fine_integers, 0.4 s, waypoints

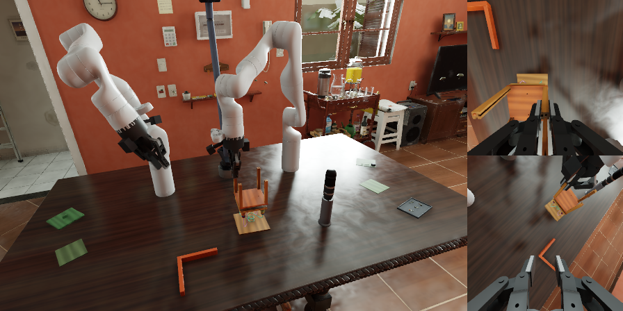R 423 -305 332, 0 42 -91, 71 64 30, 31. L 352 -53 212, -1 -1 -100, -100 8 1, 10. Camera 1140 -254 665, -87 22 -43, 27 96 -5
42327,-30517,33152,-11137,-26888,-5963,3122,35219,-5336,21159,21239,-22984,-22,1044

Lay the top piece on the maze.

42366,-30541,33179,-11101,-26875,-5946,3122,35328,-5338,20772,21226,-23013,-8,41
